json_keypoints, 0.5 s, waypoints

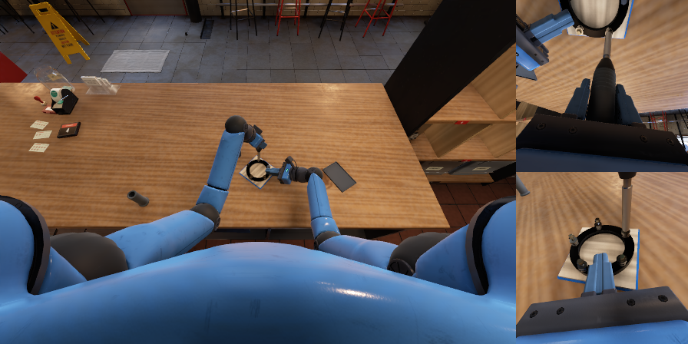R 526 -52 37, 33 83 -44, 93 -36 1, 0. L 603 -10 168, 35 -38 -86, 73 68 0, 38. Base. Head 0 62. Camera 92 0 846, 47 0 -88, 0 -100 0
{"right": {"points": [486.1, -152.5, 89.9, 516.4, -48.8, 36.7, 535.1, -56.1, 36.9]}, "left": {"points": [561.0, 35.1, 271.5, 624.1, 9.9, 168.4, 581.4, -29.6, 168.4]}, "base": [0.0, 0.0, 0.000], "head": [0.001, 1.083]}

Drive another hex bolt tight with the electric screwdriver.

{"right": {"points": [486.1, -151.6, 85.2, 515.8, -48.5, 30.6, 534.4, -55.7, 30.7]}, "left": {"points": [561.9, 34.9, 265.5, 619.5, 5.5, 161.9, 586.2, -25.3, 162.1]}, "base": [0.0, -0.1, 0.000], "head": [0.002, 1.085]}
